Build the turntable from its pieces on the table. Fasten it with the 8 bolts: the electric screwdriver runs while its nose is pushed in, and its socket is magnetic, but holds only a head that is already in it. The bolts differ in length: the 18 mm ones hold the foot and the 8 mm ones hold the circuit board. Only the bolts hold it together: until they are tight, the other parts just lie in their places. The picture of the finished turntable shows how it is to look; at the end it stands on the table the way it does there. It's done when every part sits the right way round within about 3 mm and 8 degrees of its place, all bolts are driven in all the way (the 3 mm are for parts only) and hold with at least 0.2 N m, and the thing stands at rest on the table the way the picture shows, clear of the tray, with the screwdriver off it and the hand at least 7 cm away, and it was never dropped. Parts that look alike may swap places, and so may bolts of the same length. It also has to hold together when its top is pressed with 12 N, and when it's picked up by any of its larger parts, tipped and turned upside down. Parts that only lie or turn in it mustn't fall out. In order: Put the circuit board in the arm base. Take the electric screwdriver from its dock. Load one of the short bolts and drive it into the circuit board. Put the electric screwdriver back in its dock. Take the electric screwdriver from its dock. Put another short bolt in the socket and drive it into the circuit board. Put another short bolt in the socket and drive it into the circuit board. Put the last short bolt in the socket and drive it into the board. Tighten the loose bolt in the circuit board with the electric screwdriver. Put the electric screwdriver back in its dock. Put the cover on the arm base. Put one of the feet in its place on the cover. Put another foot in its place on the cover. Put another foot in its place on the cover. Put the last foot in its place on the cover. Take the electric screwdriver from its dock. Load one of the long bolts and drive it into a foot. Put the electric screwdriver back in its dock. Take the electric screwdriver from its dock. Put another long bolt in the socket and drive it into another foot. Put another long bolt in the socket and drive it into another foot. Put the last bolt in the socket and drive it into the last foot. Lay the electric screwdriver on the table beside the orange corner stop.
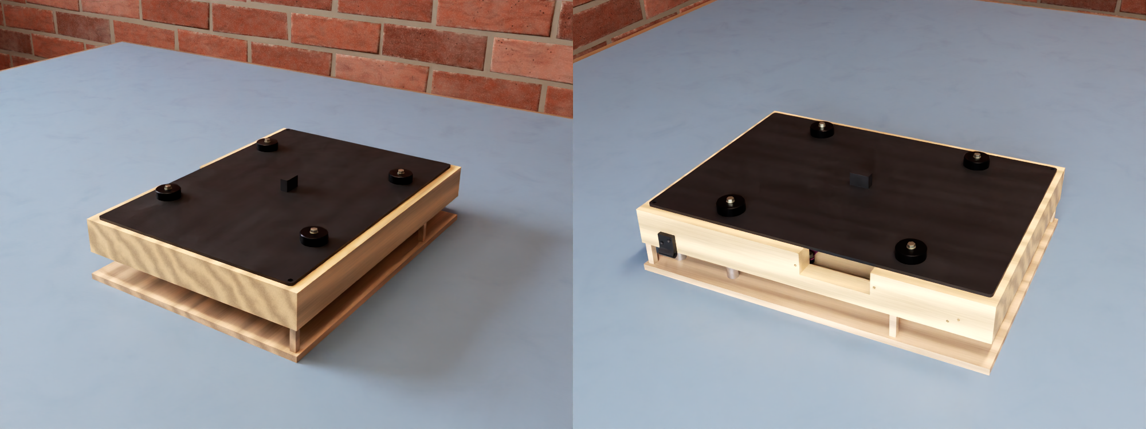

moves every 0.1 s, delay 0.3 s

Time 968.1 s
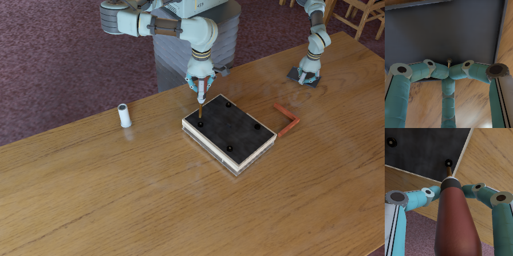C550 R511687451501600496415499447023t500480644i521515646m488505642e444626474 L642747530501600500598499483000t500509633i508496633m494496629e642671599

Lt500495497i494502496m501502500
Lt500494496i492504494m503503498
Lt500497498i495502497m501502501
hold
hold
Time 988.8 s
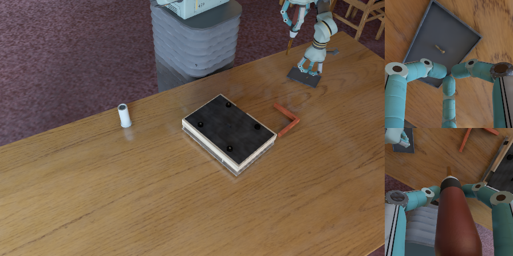C550 R600655508503600494416499446023t500480644i522515646m489505642e529604503 L645734533500600500547500412008t500513632i511494632m490494632e645658602

Rt499521488 L500498503500525500500
Rt499521488 L500498502500525500500
Rt499521488 L500498503500525500500
Rt499521488 L500498503500524500500
Rt499521488 L500497503500524500500
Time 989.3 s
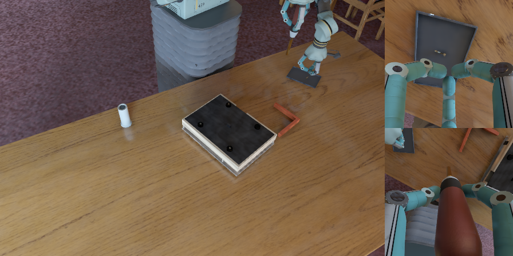C550 R600655508503600494416499446023t500480644i522515646m489505642e529604503 L645734534500600500514500401008t500513632i511494632m490494632e645656603

Rt499521488 L500498503500524500500
Rt498521488 L500498503500525499500
Rt498521488 L500498503500525499500
Rt498521488 L500498503500525500500
Rt498521488 L501498503500525500500
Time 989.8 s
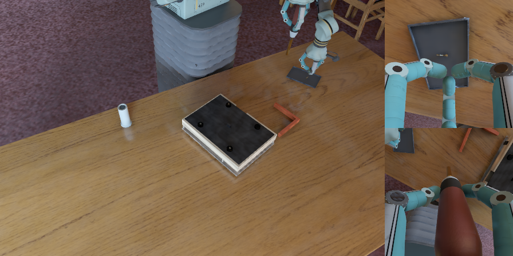C550 R600655508503600494416499446023t500480644i522515646m489505642e529604503 L646734535500600500480500402008t500513632i511494632m490494632e646655604

Rt498521488 L501498503500525500500
Rt498521488 L501498502500525500500
Rt498521488 L500498502500524500500
Rt498521488 L500498502500524500500
Rt498521488 L500498502500524500500
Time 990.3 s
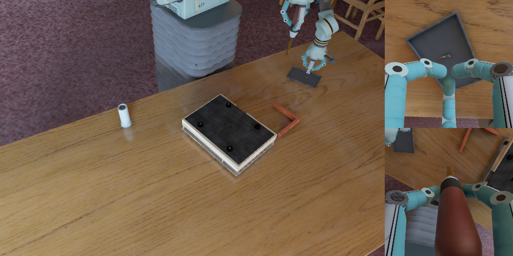C550 R600655508503600494416499446023t500480644i522515646m489505642e529604503 L647734536500600500447500415008t500513632i511494632m490494632e646653604

Rt498521488 L501498502500525500500
Rt498521488 L501498503500525500500
Rt498521488 L501498503500525500500
Rt498521488 L500498503500525500500
Rt498521488 L500498503500525500500
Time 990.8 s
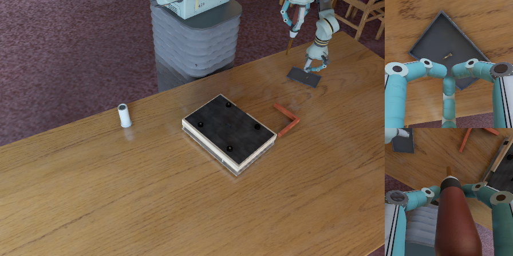C550 R600655508503600494416499446023t500480644i522515646m489505642e529604503 L647734537500600500422500438008t500513632i511494632m490494632e646652604

Rt498521488 L500498503500525500500
Rt498521488 L500497503500524500500
Rt498521488 L501497503500524500500
Rt498521488 L501497502500524500500
Rt498521488 L501498502500524500500
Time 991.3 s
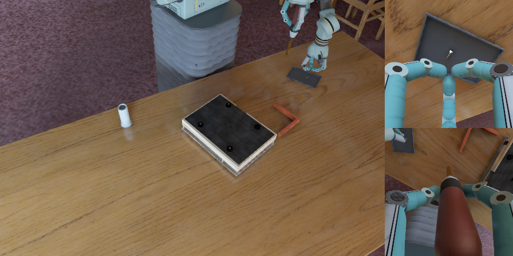C550 R600655508503600494416499446023t500480644i522515646m489505642e529604503 L648733538500600500405500469008t500513632i511494632m490494632e646650605

Rt498521488 L500498502500522500500
Rt498521488 L500498502500519500500
Rt498521488 L499498502500516500500
Rt498521488 L499498502500513500500
Rt498521488 L499498502500511500500
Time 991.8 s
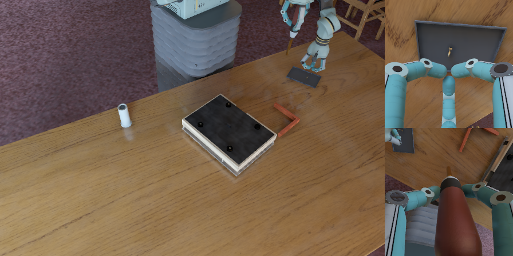C550 R600655508503600494416499446023t500480644i522515646m489505642e529604503 L649733539499600500400499501008t500513632i511494632m490494632e646649605

Rt498521488 L500498502500508499500
Rt498521488
Rt498521488
Rt498521488
Rt498521488
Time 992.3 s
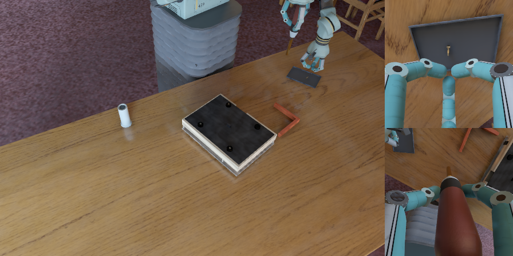C550 R600655508503600494416499446023t500480644i522515646m489505642e529604503 L649733540499600500402499518008t500513632i511494632m490494632e646648606

Rt498521488
Rt498521488
Rt498521488
Rt498521488
Rt498521488
Rt498521488
Rt498521488
Rt498521488
Rt498521488
Rt498521488
Rt498521488
Rt498521488
Rt498521488
Rt498521488
Rt498521488
Rt498521488m521491486
Rt498521488
Rt498521488
Rt498521488
Rt498521488
Rt498521488
Rt498521488
Rt498521488
Rt498521488
Rt498521488
Rt498521488
Rt498521488
Rt498521488
Rt498521488
Rt498521488
Rt498521488
Rt498521488
Rt498521488
Rt498521488 L498501500
Rt498521488 L498509500
Rt498521488 L498518500
Rt498521488 L498525501499500500500
Rt498521488 L498526501
Rt498521488 L499523500
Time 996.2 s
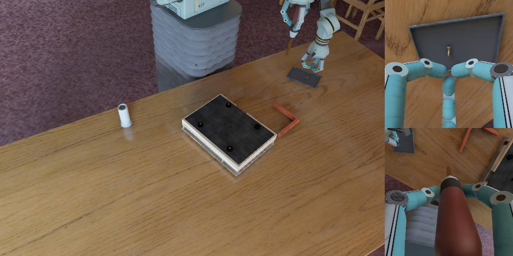C550 R600655508503600494416499446023t500480644i522515646m489505642e529604503 L649735540500600500402500519008t500513632i511494632m490494632e646649605

Rt498521488 L499518500
Rt498521488 L499513499
Rt498521488 L498509500
Rt498521488 L498505500
Rt498521488
